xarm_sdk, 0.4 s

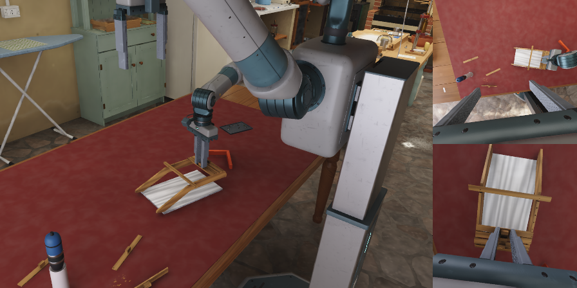R 459 31 858, -1 -1 -100, 96 -28 0, 27. L 438 348 1322, 0 0 -100, 0 -100 0, 128. Camera -262 1065 1594, 48 -75 -46, -82 -56 6
right.set_servo_cartesian([458.5, 30.8, 858.4, -179.7, 0.5, 73.8])
right.set_gripper_position(179)
left.set_servo_cartesian([438.4, 348.2, 1322.2, -179.8, 0.0, 0.0])
left.set_gripper_position(850)

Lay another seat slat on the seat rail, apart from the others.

right.set_servo_cartesian([458.7, 7.4, 913.8, -179.9, 0.0, 73.8])
right.set_gripper_position(212)
left.set_servo_cartesian([438.3, 348.1, 1322.3, -179.8, 0.0, 0.0])
